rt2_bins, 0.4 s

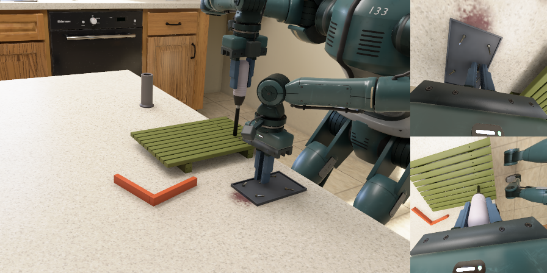R 425 -81 184, 1 0 -100, -100 0 -1, 33. L 490 114 22, 0 0 -100, 9 -100 0, 10. Base. Camera 1110 766 490, -52 -76 -39, -84 54 7

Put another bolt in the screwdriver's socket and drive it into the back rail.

0 128 128 128 128 128 128 255 129 127 123 128 128 128 231 128 128 128
